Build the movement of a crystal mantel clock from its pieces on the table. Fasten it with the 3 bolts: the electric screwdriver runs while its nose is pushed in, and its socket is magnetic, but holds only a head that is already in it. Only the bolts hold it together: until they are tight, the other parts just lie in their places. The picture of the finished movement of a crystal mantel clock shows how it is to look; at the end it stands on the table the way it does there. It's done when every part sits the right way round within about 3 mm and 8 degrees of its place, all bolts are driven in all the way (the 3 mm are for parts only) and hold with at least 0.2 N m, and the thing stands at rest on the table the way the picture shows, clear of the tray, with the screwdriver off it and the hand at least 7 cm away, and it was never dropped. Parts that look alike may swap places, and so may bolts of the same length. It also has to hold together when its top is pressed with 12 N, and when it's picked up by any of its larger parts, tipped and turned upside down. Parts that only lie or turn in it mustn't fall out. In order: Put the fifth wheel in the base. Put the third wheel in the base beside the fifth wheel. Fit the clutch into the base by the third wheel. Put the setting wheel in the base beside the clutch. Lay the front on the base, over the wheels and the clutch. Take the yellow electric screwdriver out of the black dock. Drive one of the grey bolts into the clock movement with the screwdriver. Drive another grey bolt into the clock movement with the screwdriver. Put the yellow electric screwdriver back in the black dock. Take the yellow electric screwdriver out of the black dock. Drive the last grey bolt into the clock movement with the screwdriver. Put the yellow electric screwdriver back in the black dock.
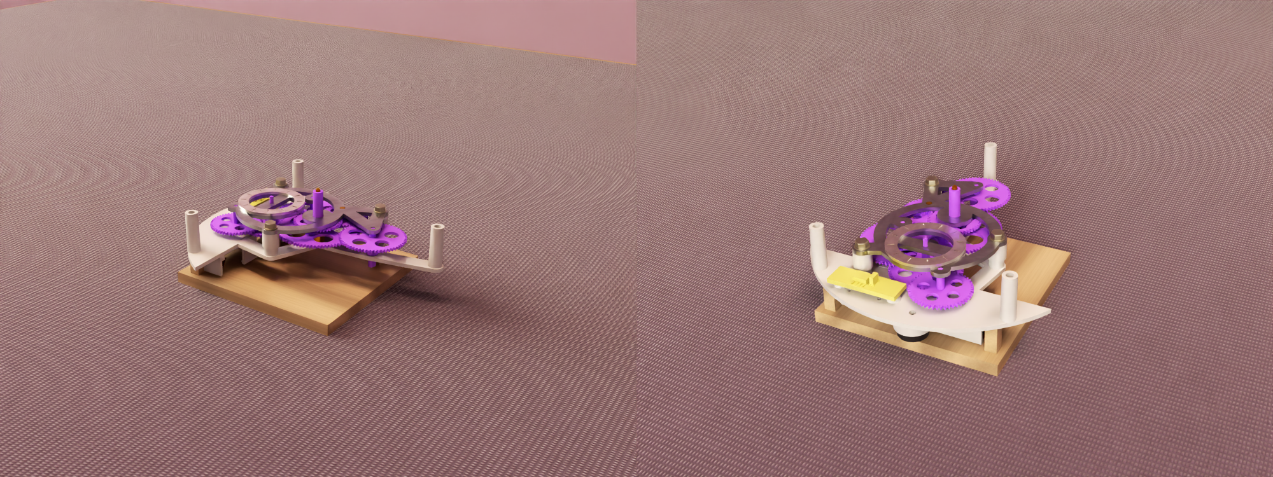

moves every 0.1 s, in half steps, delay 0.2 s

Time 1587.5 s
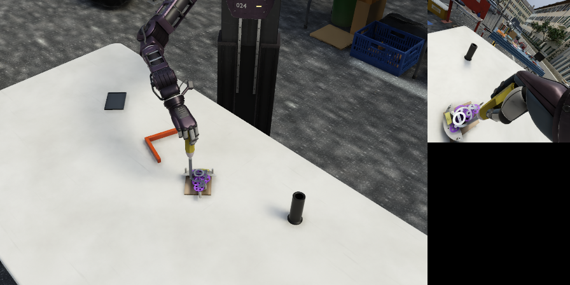C542 R485745522511599493549488414020t513514604i520545605m504548606r492537547l482535543e452705608

hold
R501506503500502500500
hold
R501508503
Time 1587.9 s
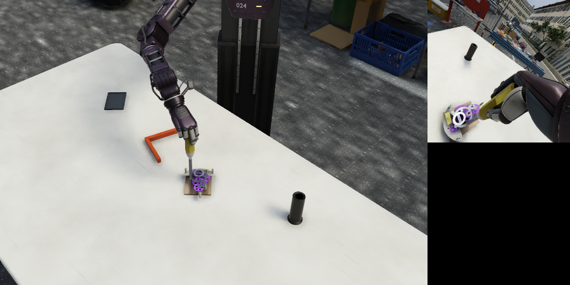C542 R485746522511599493549488414020t513514604i520545605m505548606r492537547l482535543e452705608

hold
hold
Rt501522495
hold
